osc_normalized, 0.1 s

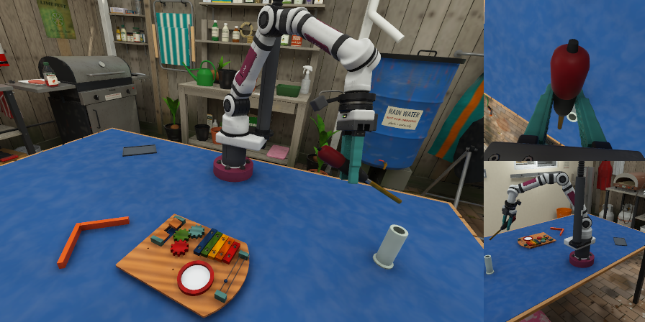R 310 384 251, 30 15 -94, -90 -30 -33, 29. Camera 786 292 485, -85 -28 -46, -34 94 7

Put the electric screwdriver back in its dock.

[-0.014, 0.069, 0.009, -0.070, -0.107, 0.165, 0.52]
